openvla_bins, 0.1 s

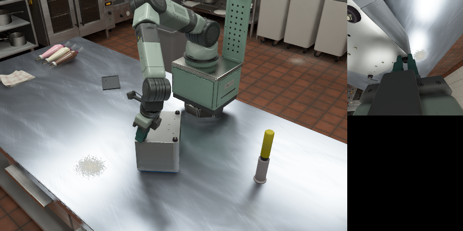R -115 74 1172, -28 69 66, -48 50 -72, 16. Camera 892, 0 -82 -57

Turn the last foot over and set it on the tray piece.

128 128 128 128 128 128 85
